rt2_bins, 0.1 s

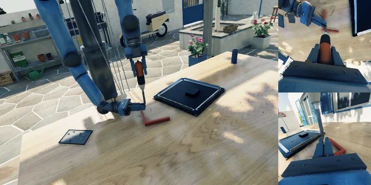R 494 33 834, 64 77 0, 77 -64 1, 7. L 508 44 1027, 28 -11 -95, 38 93 1, 39. Base. Camera 1183 -272 1342, -80 35 -49, 47 87 -16

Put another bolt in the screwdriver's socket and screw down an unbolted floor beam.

0 124 118 129 120 120 135 232 133 137 129 128 127 132 175 128 128 128
